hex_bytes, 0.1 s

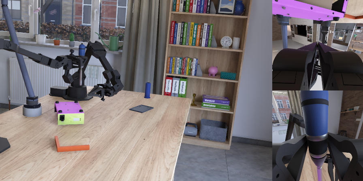R -270 209 1652, 55 -9 83, 83 0 -55, 34. L -224 398 1628, -74 9 -67, 67 0 -74, 2. Camera 1298, 2 22 98, 100 -7 0

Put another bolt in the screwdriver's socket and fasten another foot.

7E189A8297BA8028028DB800800800800800800FFF
